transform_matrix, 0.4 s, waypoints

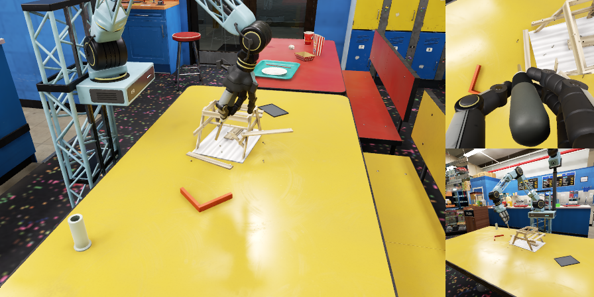R 592 -239 255, -31 14 -94, 52 85 -4, 23, tips 0 -21 175, 30 20 177, 0 26 178, -30 95 176. Base. Camera 729 -1325 729, -13 86 -49, 99 14 -1
matrix: -0.794 0.521 -0.314 0.592 0.502 0.853 0.144 -0.239 0.343 -0.043 -0.938 0.255; gripper: 0.023; thumb: 0.000 -0.021 0.175; index: 0.030 0.020 0.177; middle: 0.000 0.026 0.178; ring: -0.030 0.095 0.176
base: 0.000 0.000 0.000

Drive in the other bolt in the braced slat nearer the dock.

matrix: -0.598 0.767 -0.232 0.515 0.752 0.637 0.170 -0.324 0.278 -0.072 -0.958 0.259; gripper: 0.009; thumb: 0.000 0.003 0.165; index: 0.030 -0.001 0.168; middle: 0.000 0.006 0.171
